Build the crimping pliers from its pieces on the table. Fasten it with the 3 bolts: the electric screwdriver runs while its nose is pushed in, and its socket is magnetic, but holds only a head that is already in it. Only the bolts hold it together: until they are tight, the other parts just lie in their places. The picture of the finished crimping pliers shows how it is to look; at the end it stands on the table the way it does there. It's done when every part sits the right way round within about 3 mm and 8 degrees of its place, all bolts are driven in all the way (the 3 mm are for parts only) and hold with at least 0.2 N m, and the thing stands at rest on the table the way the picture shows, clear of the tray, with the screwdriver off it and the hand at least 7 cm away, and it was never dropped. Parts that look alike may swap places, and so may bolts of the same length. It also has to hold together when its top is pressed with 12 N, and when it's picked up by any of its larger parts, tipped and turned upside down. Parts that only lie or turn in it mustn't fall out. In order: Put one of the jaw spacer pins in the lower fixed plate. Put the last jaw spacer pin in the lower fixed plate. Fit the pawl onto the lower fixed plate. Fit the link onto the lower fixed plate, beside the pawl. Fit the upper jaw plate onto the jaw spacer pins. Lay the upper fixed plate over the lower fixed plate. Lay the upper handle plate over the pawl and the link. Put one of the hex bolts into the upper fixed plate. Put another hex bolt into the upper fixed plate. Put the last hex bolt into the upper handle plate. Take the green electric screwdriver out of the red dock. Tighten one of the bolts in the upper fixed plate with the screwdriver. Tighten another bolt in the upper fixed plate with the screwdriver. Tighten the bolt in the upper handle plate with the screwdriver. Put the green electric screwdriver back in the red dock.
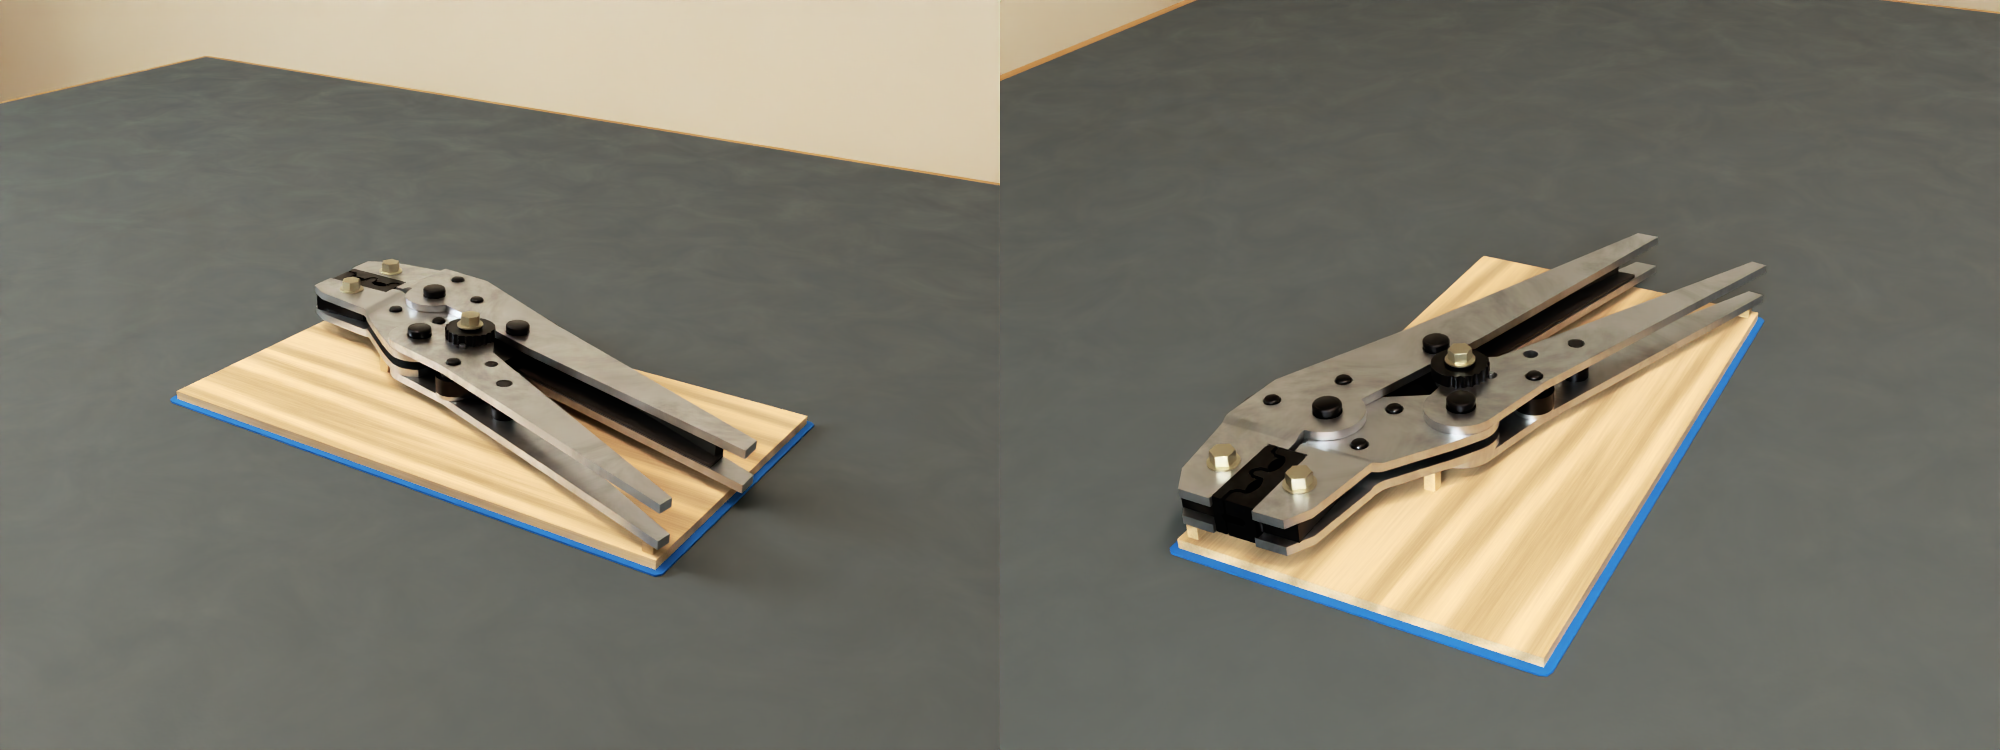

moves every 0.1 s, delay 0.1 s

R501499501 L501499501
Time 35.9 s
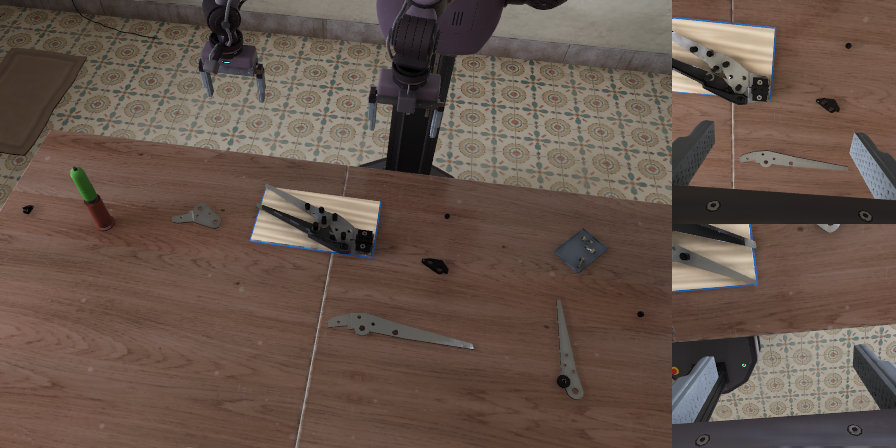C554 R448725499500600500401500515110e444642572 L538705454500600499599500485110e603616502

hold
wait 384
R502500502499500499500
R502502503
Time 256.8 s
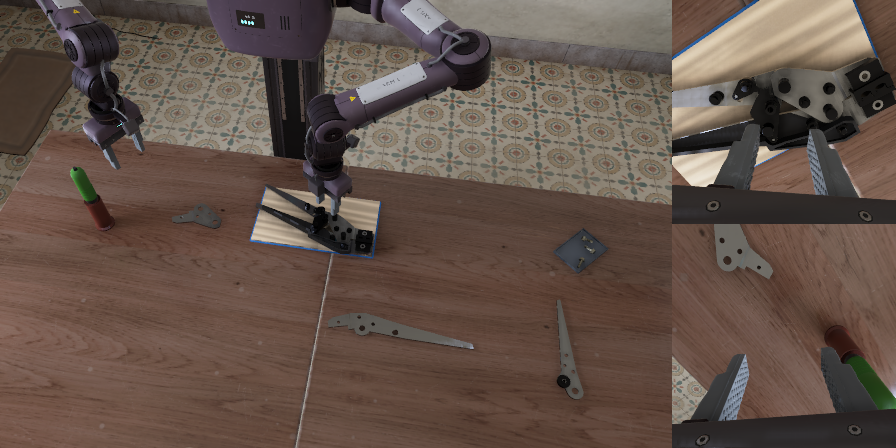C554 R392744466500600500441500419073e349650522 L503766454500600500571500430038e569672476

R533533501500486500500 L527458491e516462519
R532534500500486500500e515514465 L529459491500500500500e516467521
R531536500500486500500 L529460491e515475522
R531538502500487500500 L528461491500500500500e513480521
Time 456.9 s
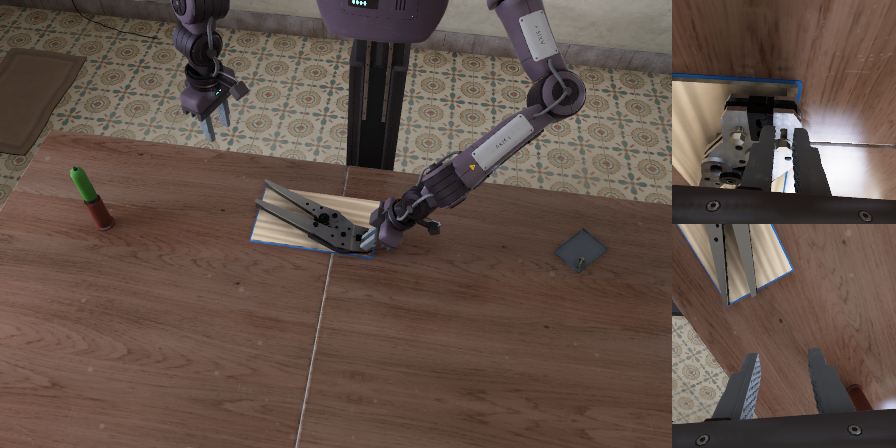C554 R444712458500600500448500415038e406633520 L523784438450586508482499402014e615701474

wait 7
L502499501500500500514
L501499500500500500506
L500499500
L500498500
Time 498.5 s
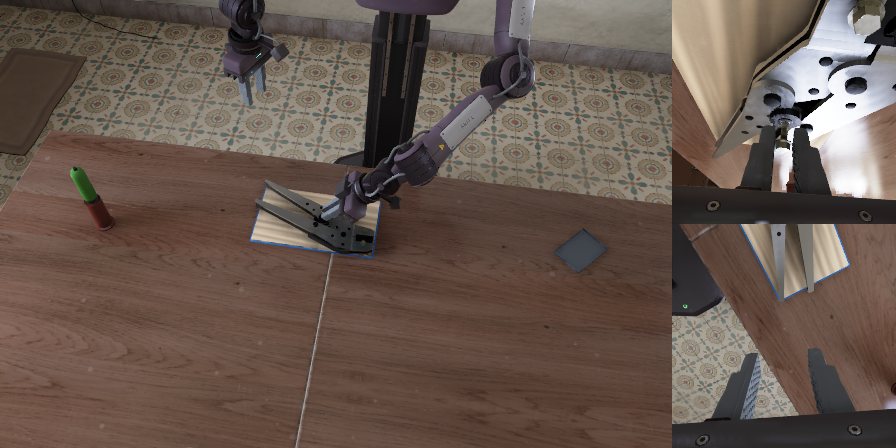C554 R461712485500600500448500415038e423633547 L499780457436576510488503401014e598707498

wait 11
L501500501
L501501502
L501501502
L501501502
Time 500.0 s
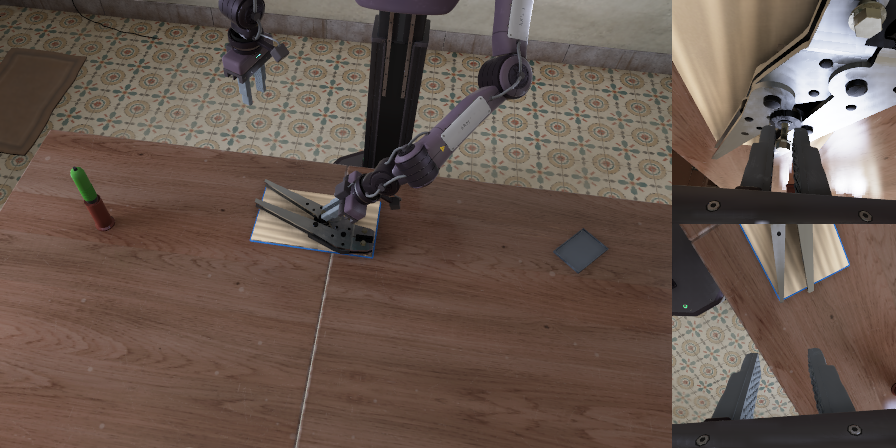C554 R461712485500600500448500415038e423633547 L499780457436576510488503401014e598707498

L501501502
L501502502
hold
hold
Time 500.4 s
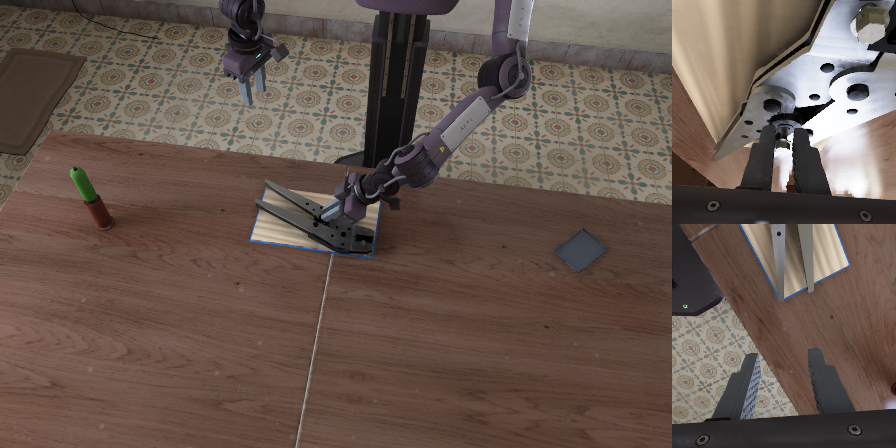C554 R461712485500600500448500415038e423633547 L499781458436576510488503401014e597707498

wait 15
L501499501500500500514
L501499501500500500506
hold
L501498501
L501496501
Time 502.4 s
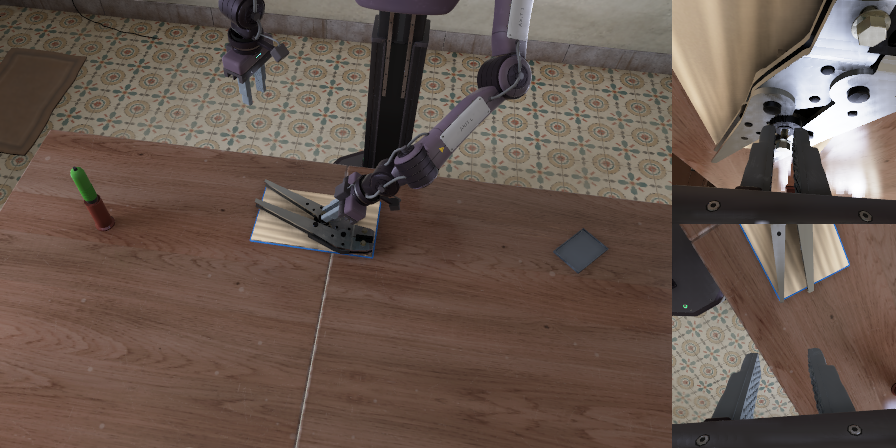C554 R461712485500600500448500415038e423633547 L499781458436576510488503401025e597707498

L502493501
L503490501
L504486501
L503482500
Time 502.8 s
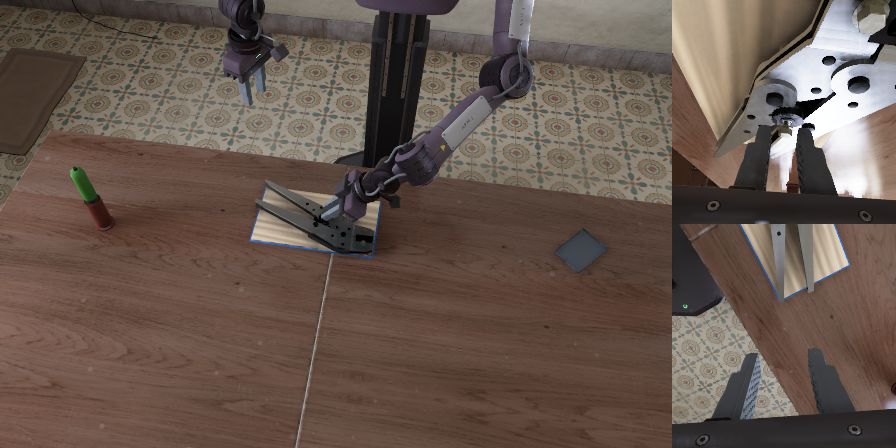C554 R461712485500600500448500415038e423633547 L499778458436577510488503401020e600707498

L503480500
L504481500
L504485500
L503489500
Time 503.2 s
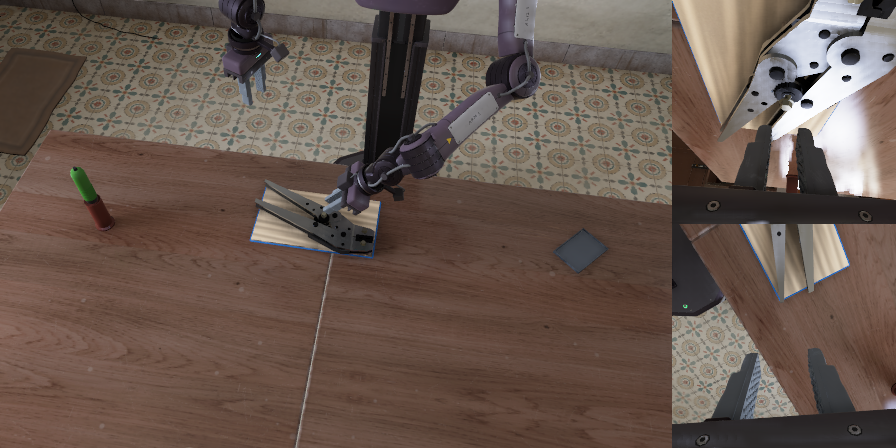C554 R461712485500600500448500415038e423633547 L500770457436576510488503401020e603706497

hold
hold
hold
L501499501
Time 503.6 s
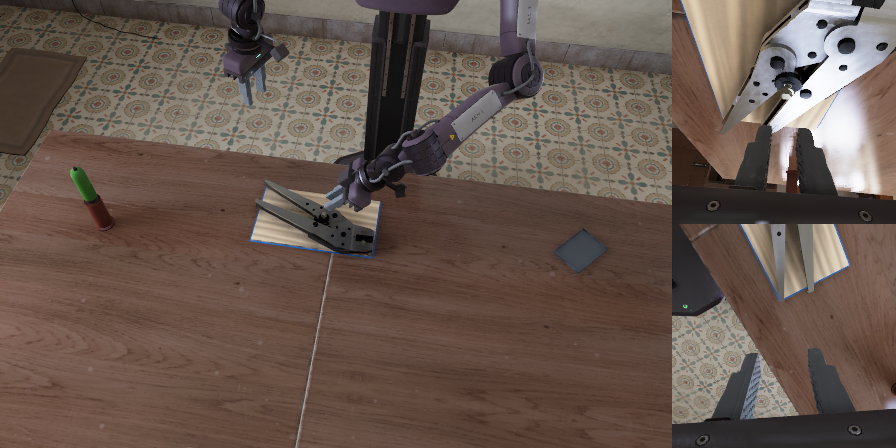C554 R461712485500600500448500415038e423633547 L501769457436576510488503401020e603705496

hold
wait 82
B502498500
B509492500
B520483500
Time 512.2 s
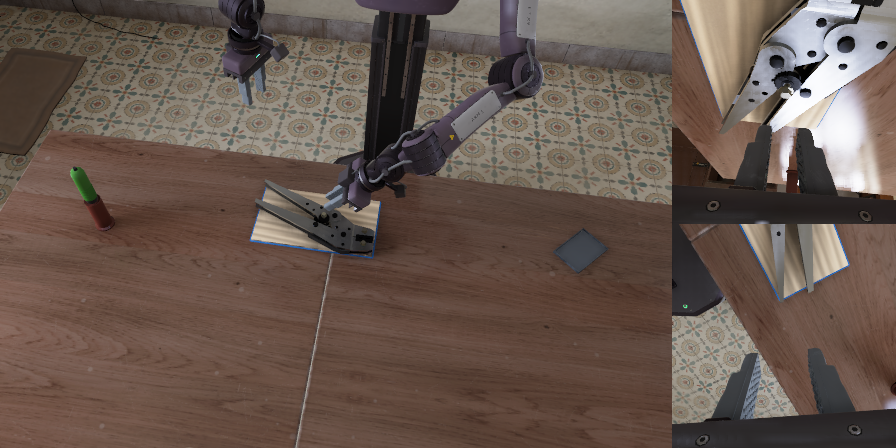C554 R460711484500600500448500415038e421633545 L500768456436576510488502401020e601705495

B530475500
B537470501
B540467501
B539468500
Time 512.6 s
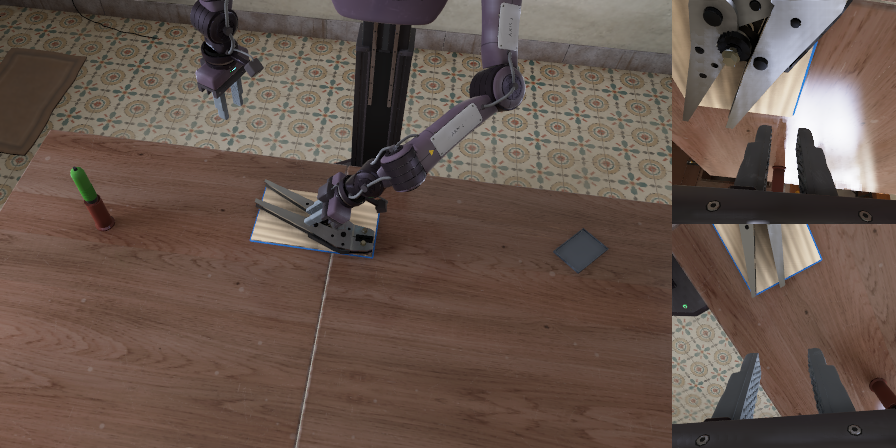C554 R444712469500600501448501414038e407633531 L484769442436576510488503401020e586705482

B534472500
B526478500
B516486500
B506495500
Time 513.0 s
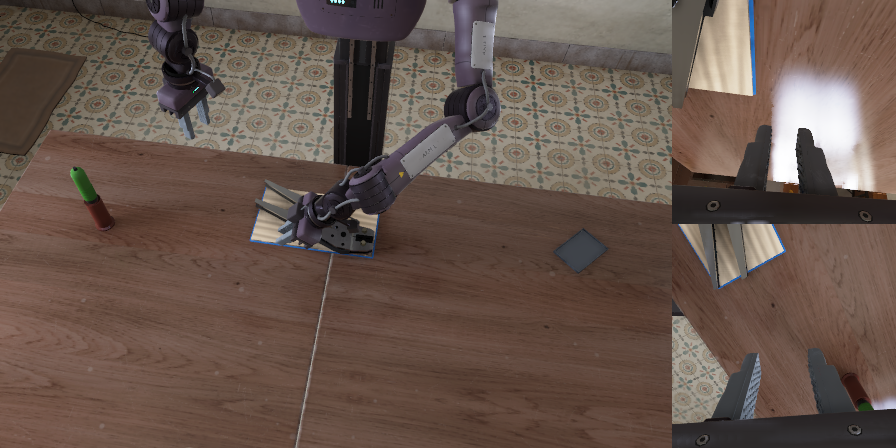C554 R432712459500600500448500414038e395633522 L472769431436577510488503401020e576705471

hold
hold
hold
hold
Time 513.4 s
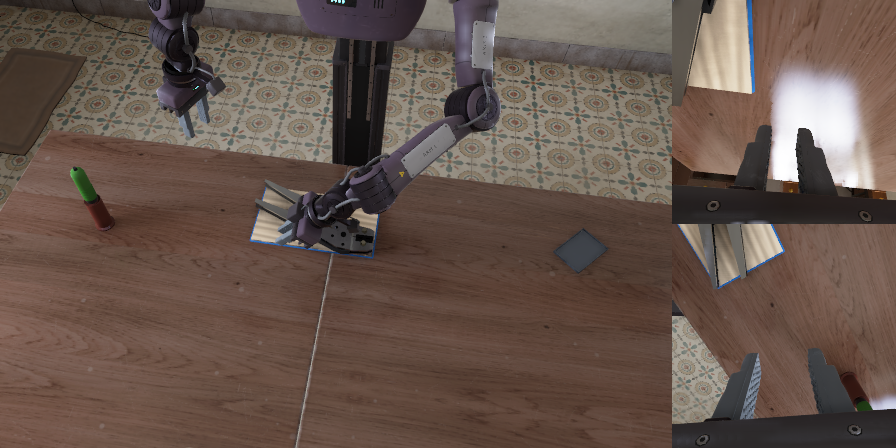C554 R434711460500600500448500414038e395633522 L474768432436576510488502401020e575705471

hold
hold
hold
hold
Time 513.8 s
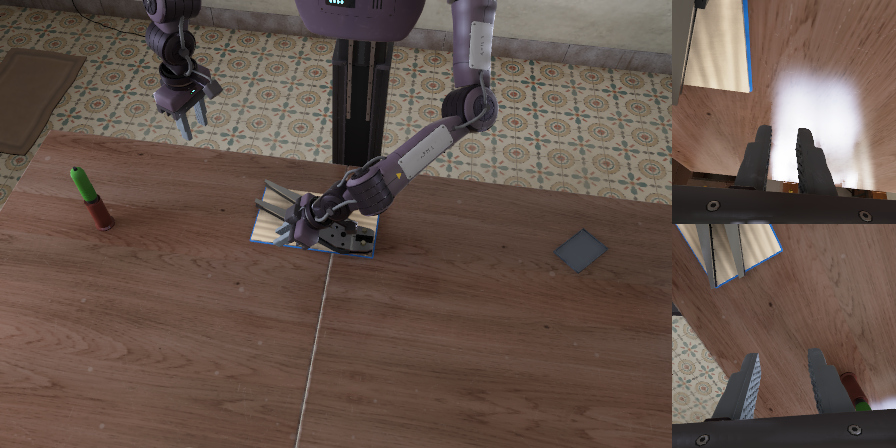C554 R433712459500600500448500414038e395633521 L473769432436576510488503401020e575705471

hold
hold
hold
hold
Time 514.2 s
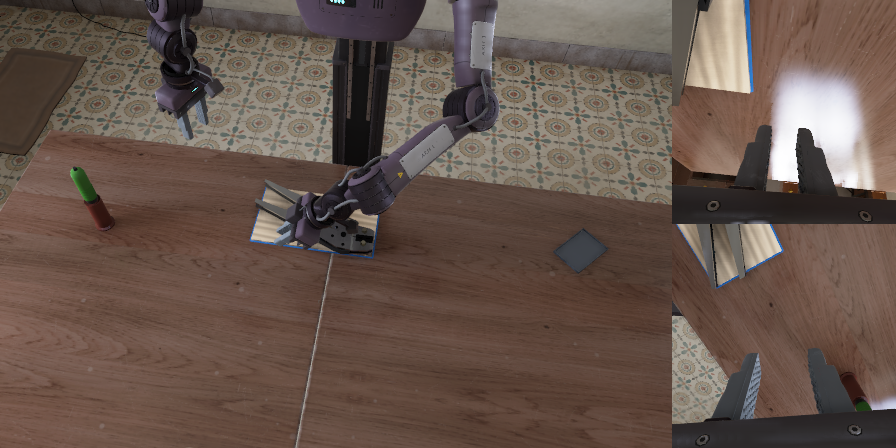C554 R433712459500600500448500414038e395633521 L473769432436576510488503401020e575705471

hold
hold
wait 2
R498500501500500500514 L503498501
R492500502500501500500 L508496501500500498500
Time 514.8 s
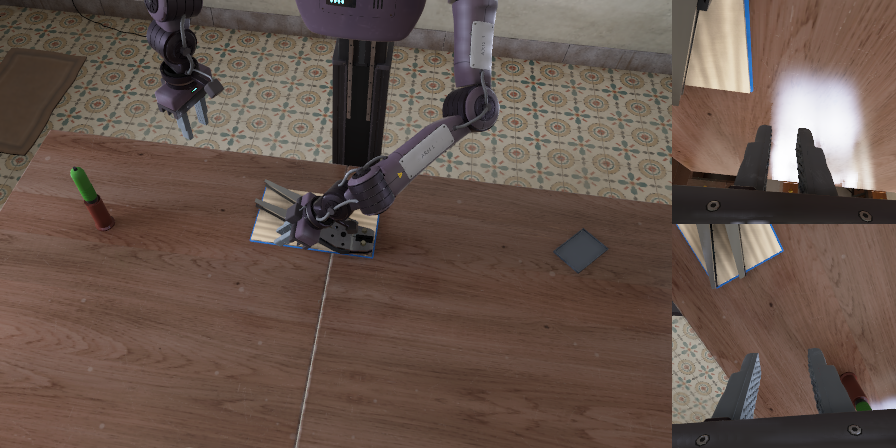C554 R432712459500600500448500414038e395633522 L473768432436576510488503401020e575705471

R483502502500503500500e498501507 L517493502499500496500
R473504501500505500500 L528489502499500495500
R464506500500506500500e495504511 L538487502499500493500
R457509499500507501500 L546483502499500491500
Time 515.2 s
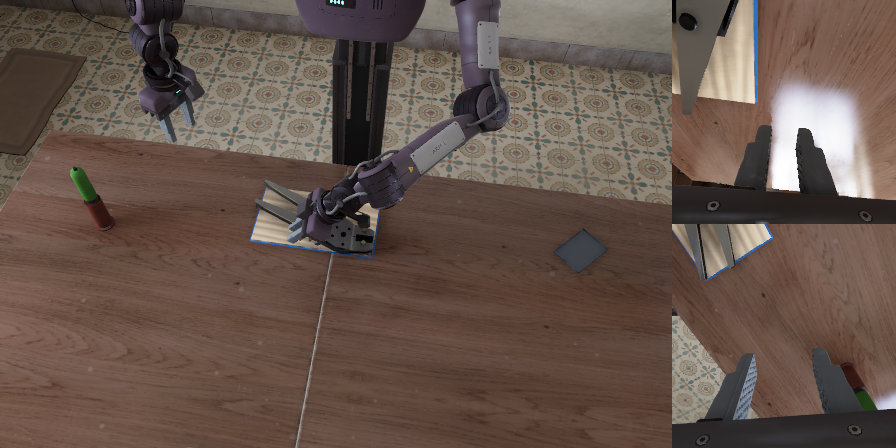C554 R420714460501600501443501418052e393635527 L485764432443582508489502401020e584704471

R453511498499507501500 L551482503499500491500
R451511500500507501500 L554482505499500490500e535481495
R451510500500508501500e498505504 L554481506499501490500e537469491
R450509498500508500500 L553481506499501490500e536463492
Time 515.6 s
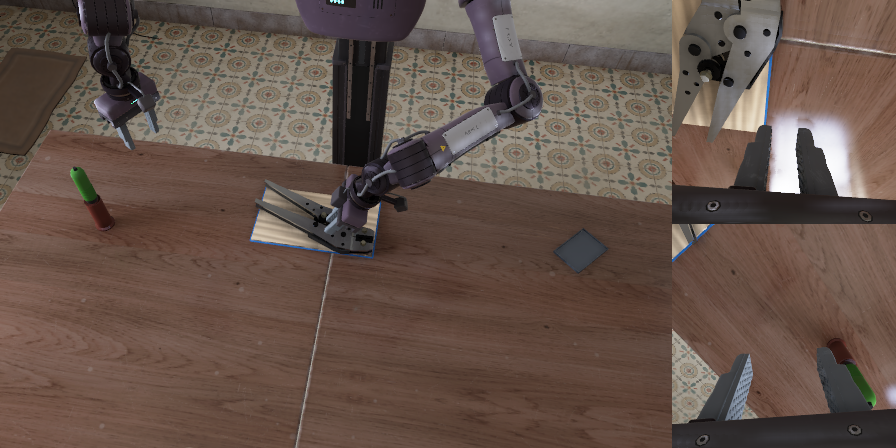C554 R398719459500600501434501425052e390639531 L507756433455589506489501401020e600695469

R450509497499507500500 L553482506499500490500e533460494
R451511498499507501500 L553482505499500490500e531459497
R453511499500508501500 L553482505499500490500e528459500
R456510499500507501500 L552483504499500490500e525460503
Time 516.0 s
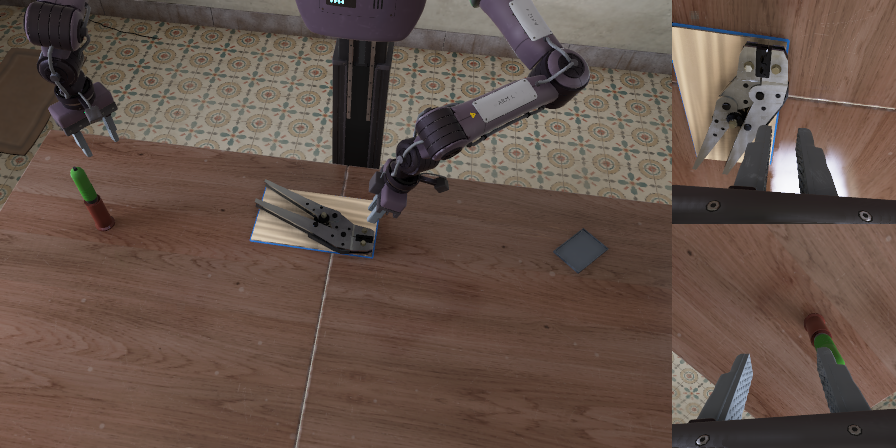C554 R376724458501600500425501434052e391640529 L530749435470595504489500401020e615678469

R460510500500506501500e503506484 L553483503499500490500e522461506
R467511501500505501500 L554482504499501490500e520462509
R477511501499504501500 L553481504499501490500e518464511
R488508500499502501500e502507491 L552481502499500490500e516466512
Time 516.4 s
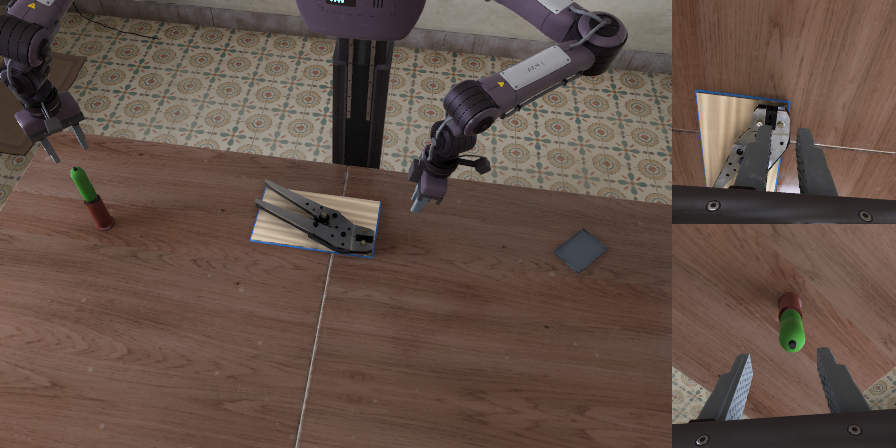C554 R361730458501600500420501440052e392642523 L553741436484599502488500401020e626661474

R496505501 L551482502499500490500e513470512
Re501503495 L546483502499500491500e511476513
L536487502499500493500e507481510
L525492503500500495500e504488507
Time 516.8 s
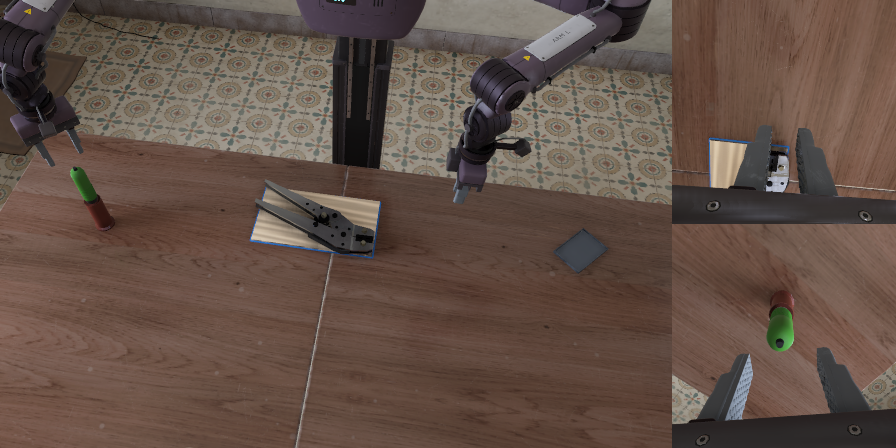C554 R360731458500600500420500440052e392644523 L573734437497600500489499401020e632650480

L514494502
L506498501500500499500
hold
R501499501
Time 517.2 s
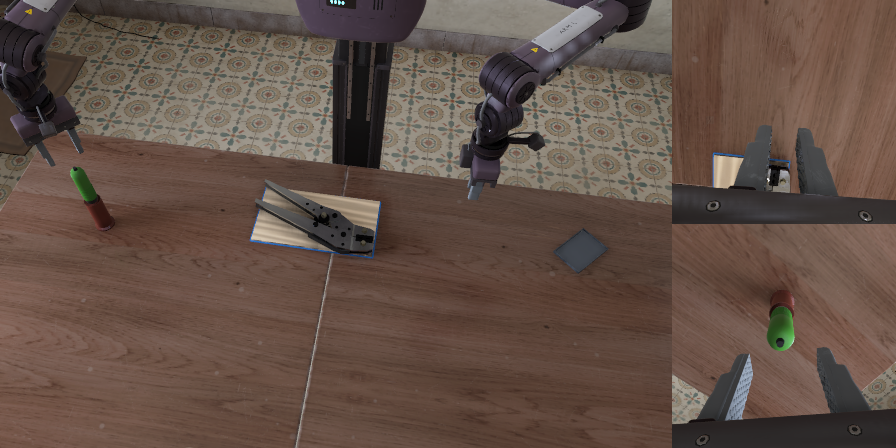C554 R359731458500600500420500440052e392644523 L576733437500600500489500401020e633648482

hold
L501499502
hold
hold
hold
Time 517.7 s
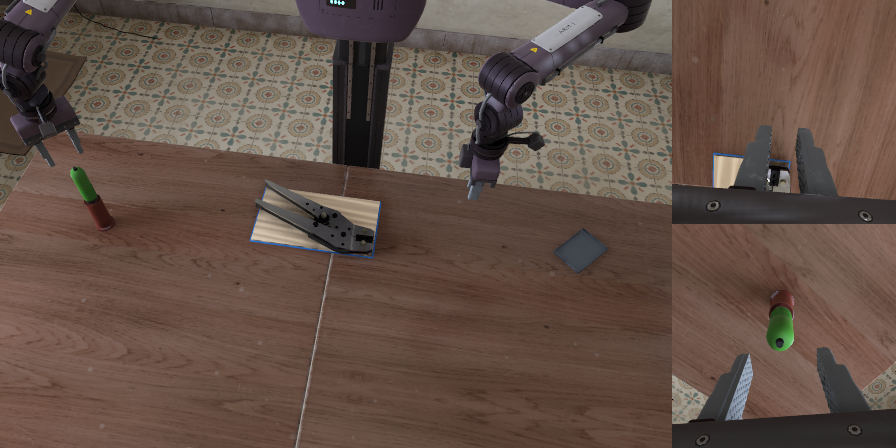C554 R359731458500600500420500440052e392644523 L576733437500600500489500401020e633648482

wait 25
R501500501
R501502501
R501508503
R502517504
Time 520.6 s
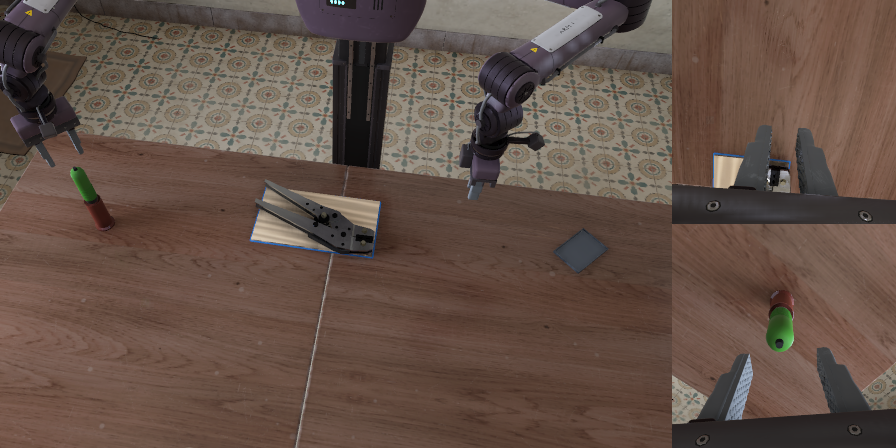C554 R359732457500600500420500440052e391645523 L576733437500600500489500401020e633648482

R503525504
R503530503e499516495
R502534503
R502536504
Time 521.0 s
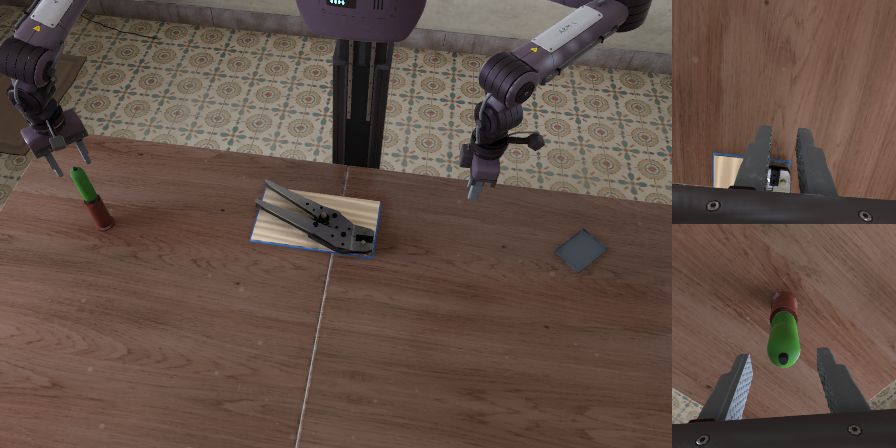C554 R360744459500600500420500440052e391651522 L577732437500600500489500401020e633647482

R502531502e502517492
R502523500
R501515500
R501507500
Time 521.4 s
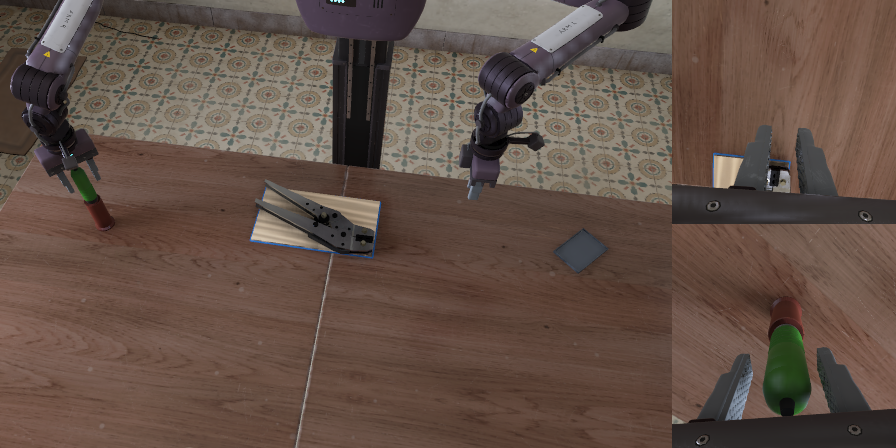C554 R360758459500600500420500440052e392656519 L576733437500600500489500401020e633647482

R501503501
hold
hold
R501498501500500500460
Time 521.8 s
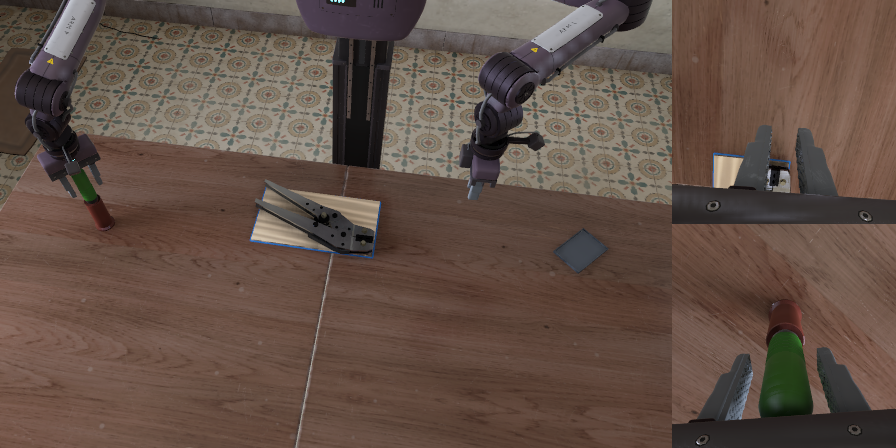C554 R360759459500600500420500440052e392657519 L576733437500600500489500401020e633647482

R501498501500500500460
R501499501500500500460
hold
R502499501500500500460
R502498501500500500469
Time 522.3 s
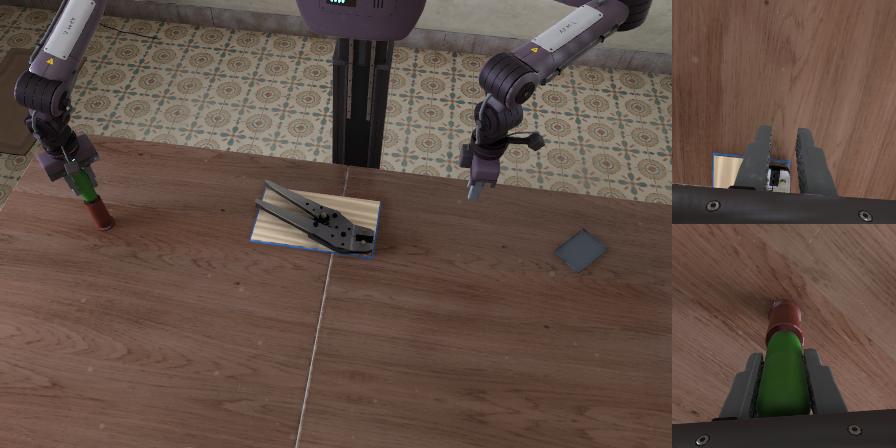C554 R360759459500600500420500440031e392657519 L576733437500600500489500401020e633647482

hold
R502497502
R502494502
R501488502
R501483501
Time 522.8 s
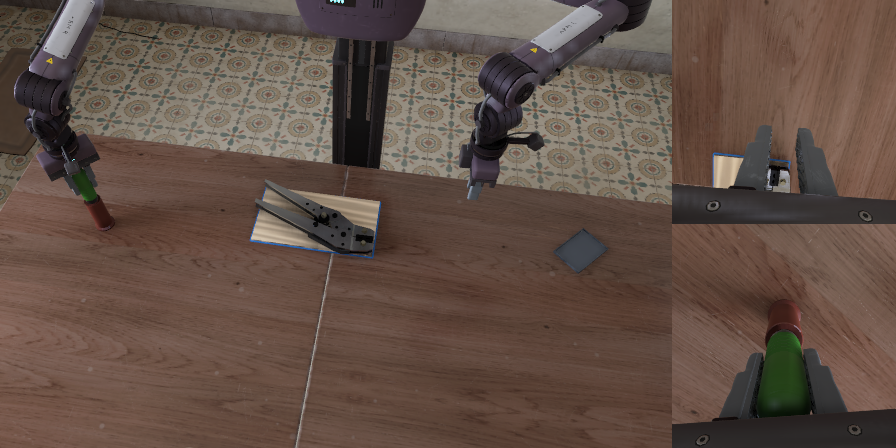C554 R360758459500600500420500440031e391656520 L576733437500600500489500401020e633648482

R501476499
R502470499
R503465500
R502463502
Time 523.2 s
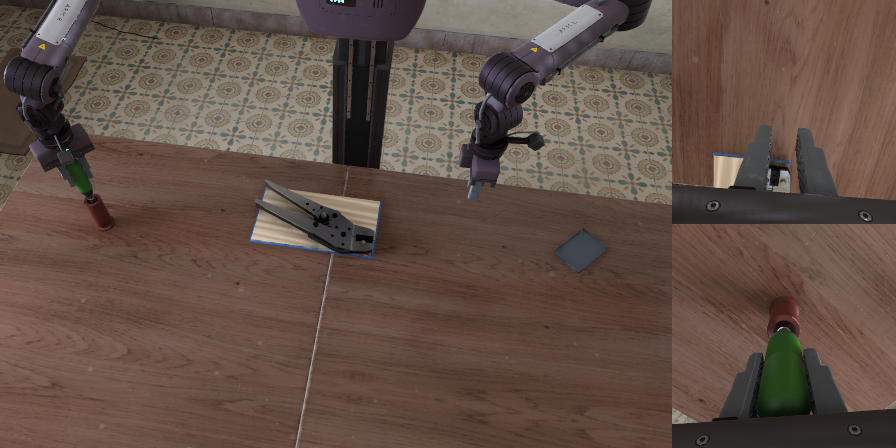C554 R360748458500600500420500440031e391652523 L576733437500600500489500401020e633647482

R502465503
R502469503
R501477502
R500485501
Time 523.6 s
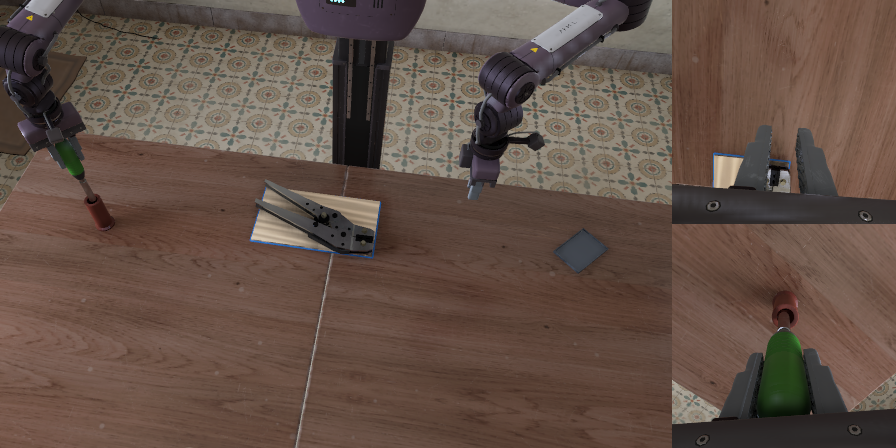C554 R360734459500600500420500440031e390649525 L576732437500600500489500401020e633647482

hold
hold
R502498501
hold
